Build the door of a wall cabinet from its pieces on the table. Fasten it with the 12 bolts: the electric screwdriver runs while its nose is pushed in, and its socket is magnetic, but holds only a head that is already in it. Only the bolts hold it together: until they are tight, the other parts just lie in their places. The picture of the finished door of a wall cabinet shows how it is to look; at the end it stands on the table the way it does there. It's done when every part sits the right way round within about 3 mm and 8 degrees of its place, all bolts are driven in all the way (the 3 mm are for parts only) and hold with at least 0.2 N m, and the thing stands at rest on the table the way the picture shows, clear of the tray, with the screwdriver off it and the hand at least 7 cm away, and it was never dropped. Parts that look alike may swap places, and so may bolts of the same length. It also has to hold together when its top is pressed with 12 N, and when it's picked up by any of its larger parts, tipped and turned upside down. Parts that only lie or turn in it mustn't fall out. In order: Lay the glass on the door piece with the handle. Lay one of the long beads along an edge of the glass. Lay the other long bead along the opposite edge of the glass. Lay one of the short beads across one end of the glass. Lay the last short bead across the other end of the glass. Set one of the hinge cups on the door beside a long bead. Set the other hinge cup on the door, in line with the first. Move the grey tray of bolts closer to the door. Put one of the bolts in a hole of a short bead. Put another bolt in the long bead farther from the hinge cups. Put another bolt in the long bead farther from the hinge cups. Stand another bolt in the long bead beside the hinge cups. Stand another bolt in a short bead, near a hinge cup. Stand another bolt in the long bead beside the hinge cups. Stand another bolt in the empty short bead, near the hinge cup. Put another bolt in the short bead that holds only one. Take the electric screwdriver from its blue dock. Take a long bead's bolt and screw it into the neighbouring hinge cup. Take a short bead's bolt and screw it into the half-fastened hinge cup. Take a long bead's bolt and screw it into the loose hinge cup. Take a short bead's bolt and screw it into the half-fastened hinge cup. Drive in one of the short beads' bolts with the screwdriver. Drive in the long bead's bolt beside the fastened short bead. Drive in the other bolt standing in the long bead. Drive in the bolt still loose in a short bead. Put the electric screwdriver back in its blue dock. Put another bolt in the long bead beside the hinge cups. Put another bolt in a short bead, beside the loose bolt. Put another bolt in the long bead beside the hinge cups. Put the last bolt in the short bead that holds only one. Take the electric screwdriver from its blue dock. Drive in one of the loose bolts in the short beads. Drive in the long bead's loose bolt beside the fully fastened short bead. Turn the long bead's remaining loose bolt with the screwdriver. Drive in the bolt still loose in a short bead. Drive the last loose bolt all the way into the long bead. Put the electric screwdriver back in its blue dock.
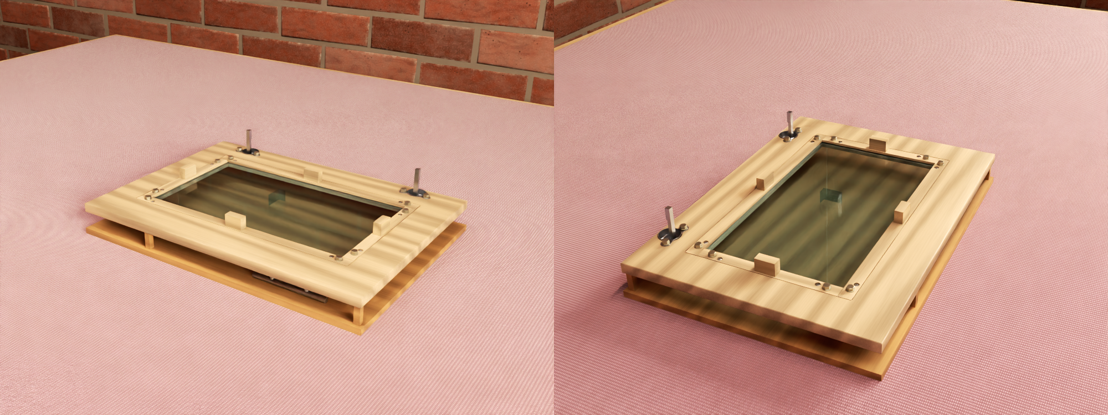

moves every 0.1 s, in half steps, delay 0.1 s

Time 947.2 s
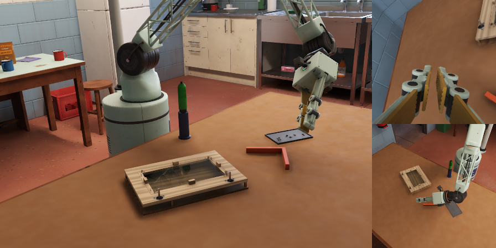C520 R585603516467550420452564560011e552462613

R531516556494472523500
R529514556494474521500
R527516557494474523500
R525520557494472523500
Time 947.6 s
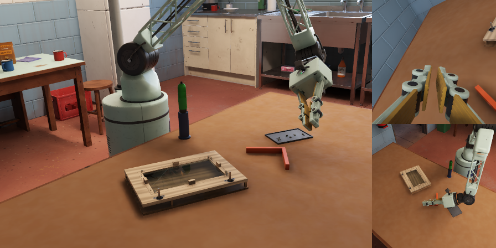C520 R592606528477541412430557544011e559465622

R521518556496472522500
R517518558495474520500
R515520560495474520500
R517522566496472522500
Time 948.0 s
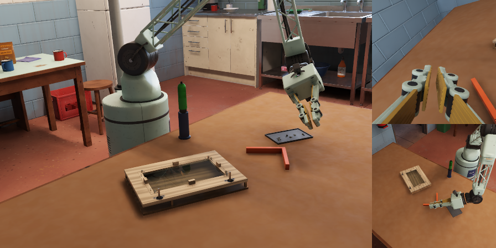C520 R596610541490534407415545526011e565469630

R516524568494472523500
R514526569496472522500
R514526569496470522500
R514524569495470520500
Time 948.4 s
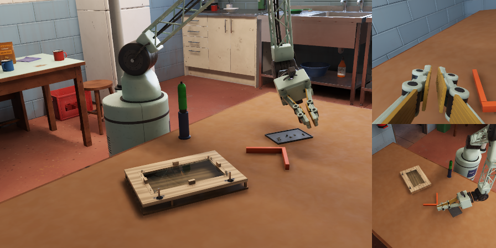C520 R599615556505530405405531504011e571472640

R513526573497470520500
R510524576497472520500
R508524577497472520500
R507530575497470520500
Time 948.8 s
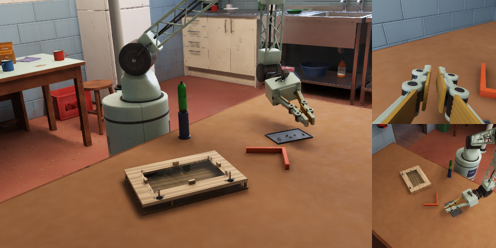C520 R602620572522530407403516482011e576476650

R503530574497472520500
R503532568499474519500
R503536551500480515500
R503538532501488510500
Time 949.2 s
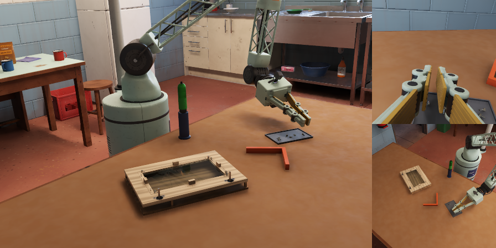C520 R603628589537532413408501461011e581482662

R502532514502494506500
R499520504
R498512501
R500504500
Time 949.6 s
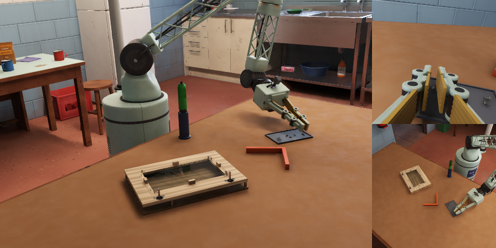C520 R603633591539533414409499458011e584487663

hold
hold
hold
hold
hold
